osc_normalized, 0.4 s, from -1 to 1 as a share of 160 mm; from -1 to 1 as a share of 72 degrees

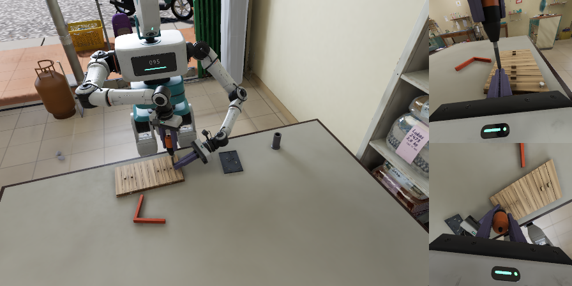R 476 -3 951, -1 0 -100, -60 -80 0, 38. L 472 9 817, 23 -94 -25, -97 -24 0, 2. Base. Camera 1398 -36 1761, -73 18 -66, 26 97 -2

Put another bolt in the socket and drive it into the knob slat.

[0.004, -0.002, 0.002, 0.001, -0.002, -0.177, 0.57, 0.000, 0.000, 0.000, 0.000, 0.000, 0.000, 1.00, 0.000, 0.000, 0.000]
